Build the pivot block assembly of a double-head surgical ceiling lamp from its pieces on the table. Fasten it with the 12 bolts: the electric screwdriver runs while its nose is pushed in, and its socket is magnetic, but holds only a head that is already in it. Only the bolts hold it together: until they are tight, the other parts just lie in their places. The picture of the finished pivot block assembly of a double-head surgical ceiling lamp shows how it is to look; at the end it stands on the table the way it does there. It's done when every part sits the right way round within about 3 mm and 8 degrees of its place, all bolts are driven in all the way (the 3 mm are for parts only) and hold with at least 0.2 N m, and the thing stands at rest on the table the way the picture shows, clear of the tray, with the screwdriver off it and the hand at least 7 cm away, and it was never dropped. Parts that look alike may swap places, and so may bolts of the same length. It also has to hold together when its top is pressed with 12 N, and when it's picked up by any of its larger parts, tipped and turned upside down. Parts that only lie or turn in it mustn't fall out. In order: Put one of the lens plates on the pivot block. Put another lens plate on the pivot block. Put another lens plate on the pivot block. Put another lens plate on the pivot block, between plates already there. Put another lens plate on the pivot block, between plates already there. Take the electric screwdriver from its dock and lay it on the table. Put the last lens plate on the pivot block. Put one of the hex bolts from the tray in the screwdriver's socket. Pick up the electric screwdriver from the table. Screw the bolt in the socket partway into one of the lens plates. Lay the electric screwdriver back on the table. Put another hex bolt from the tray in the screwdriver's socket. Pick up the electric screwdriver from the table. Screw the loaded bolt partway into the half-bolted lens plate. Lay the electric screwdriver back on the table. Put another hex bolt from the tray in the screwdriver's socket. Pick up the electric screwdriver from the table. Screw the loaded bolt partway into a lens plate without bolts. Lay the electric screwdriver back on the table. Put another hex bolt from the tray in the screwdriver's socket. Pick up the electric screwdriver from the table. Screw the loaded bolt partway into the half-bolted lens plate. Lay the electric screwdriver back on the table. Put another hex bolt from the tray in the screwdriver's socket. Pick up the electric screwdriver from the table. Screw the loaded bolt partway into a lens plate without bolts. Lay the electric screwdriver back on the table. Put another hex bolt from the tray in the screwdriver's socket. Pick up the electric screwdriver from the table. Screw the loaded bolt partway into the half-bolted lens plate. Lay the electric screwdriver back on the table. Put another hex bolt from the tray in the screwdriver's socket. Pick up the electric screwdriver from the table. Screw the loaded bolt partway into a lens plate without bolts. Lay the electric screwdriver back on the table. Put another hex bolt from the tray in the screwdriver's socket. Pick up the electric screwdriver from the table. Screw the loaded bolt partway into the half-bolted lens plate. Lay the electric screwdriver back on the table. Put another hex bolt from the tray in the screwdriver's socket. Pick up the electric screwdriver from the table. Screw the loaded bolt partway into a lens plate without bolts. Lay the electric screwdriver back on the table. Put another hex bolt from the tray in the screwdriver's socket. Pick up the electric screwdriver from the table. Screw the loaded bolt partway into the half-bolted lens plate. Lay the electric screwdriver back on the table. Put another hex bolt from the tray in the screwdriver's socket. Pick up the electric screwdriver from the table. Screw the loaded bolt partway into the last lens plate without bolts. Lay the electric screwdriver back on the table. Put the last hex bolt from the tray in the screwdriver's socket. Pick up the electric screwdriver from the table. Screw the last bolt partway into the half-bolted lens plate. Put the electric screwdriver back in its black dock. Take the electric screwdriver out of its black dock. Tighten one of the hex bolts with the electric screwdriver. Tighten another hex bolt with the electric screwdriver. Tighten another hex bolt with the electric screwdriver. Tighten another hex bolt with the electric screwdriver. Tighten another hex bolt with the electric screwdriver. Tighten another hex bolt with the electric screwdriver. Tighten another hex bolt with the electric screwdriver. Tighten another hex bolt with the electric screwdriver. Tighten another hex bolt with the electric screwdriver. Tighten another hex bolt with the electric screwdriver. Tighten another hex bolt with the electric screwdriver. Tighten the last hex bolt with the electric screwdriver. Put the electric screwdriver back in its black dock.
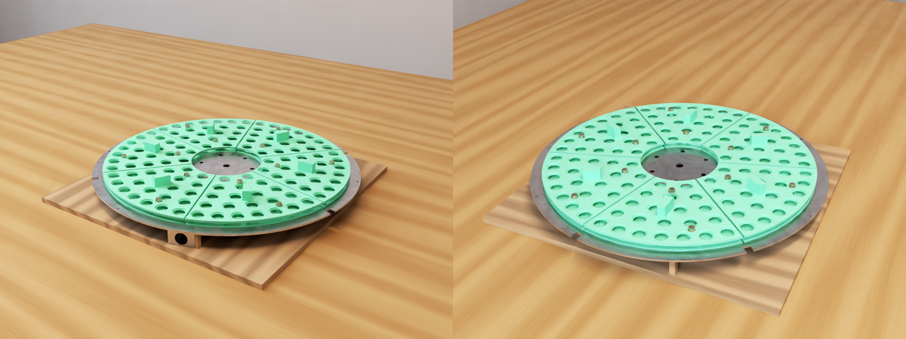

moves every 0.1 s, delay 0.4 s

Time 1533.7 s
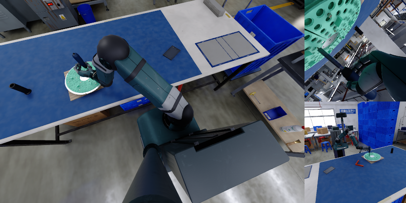C569 R382637373461501592408499461024t515529623i521567625m504568624e471558312

hold
hold
hold
hold
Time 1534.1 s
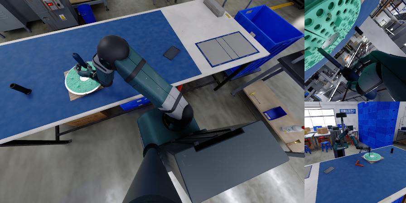C569 R382637373461501592408499461024t515529623i521567625m504568625e471558312

Ri499482494
hold
hold
hold
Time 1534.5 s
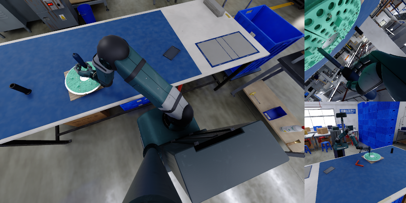C569 R382637373461501592408499461024t515529623i521567625m504568625e471558312

hold
Rt504525491
hold
hold
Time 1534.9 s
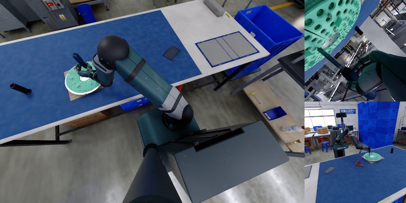C569 R382637373461501592408499461024t515529623i521567625m504568625e471558312

hold
hold
hold
hold
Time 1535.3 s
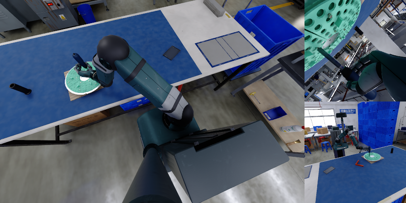C569 R383637373461501592408499461024t515529623i521567625m504568625e471558312

hold
R500499500
R500493500e500492500
R500489500t504525491
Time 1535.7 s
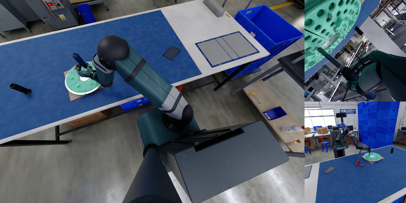C569 R383637373461501592408499461024t515529623i521567625m504568625e471558312

R500488501e499488501
R501494500m500492497
hold
hold
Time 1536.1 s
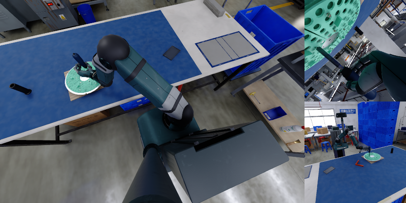C569 R383637373461502592408500461024t516529623i521567625m505568625e471558312

Rt501525491
hold
hold
hold
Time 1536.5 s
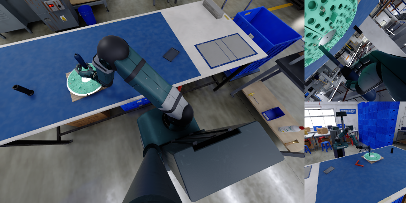C569 R383638373461502592408500461024t518528624i521567625m505567624e471559312

Rt500525491
hold
hold
hold
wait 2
